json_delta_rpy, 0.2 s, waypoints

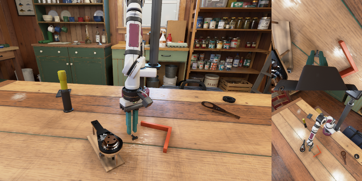R 378 31 31, 1 0 -100, -63 78 -1, 14. Camera 861 99 395, -92 -10 -38, -12 99 1

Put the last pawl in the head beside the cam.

{"arm": {"position": {"x": 0.0, "y": 0.0, "z": -4.0}}}
